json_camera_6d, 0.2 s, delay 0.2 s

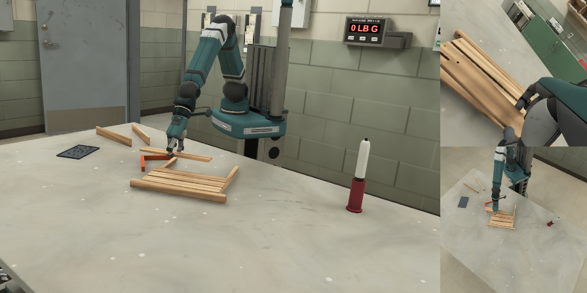R -153 33 1324, -10 95 30, -34 25 -91, 20, tips 16 23 107, 17 71 107, 7 45 62. Base. Camera 501, 6 -95 -29
{"arm": {"position": [-0.153, 0.033, 1.324], "rotation": [0.936, 0.189, -0.296, -0.338, 0.254, -0.906], "gripper": 0.020, "thumb": [0.016, 0.023, 0.107], "index": [0.017, 0.071, 0.107], "middle": [0.007, 0.045, 0.062]}, "base": [0.000, 0.000, 0.000]}

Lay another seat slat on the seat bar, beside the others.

{"arm": {"position": [-0.084, 0.033, 1.347], "rotation": [0.957, 0.147, -0.248, -0.280, 0.267, -0.922], "gripper": 0.005, "thumb": [0.017, 0.034, 0.103], "index": [0.018, 0.062, 0.104], "middle": [0.007, 0.045, 0.062]}, "base": [0.000, 0.000, 0.000]}
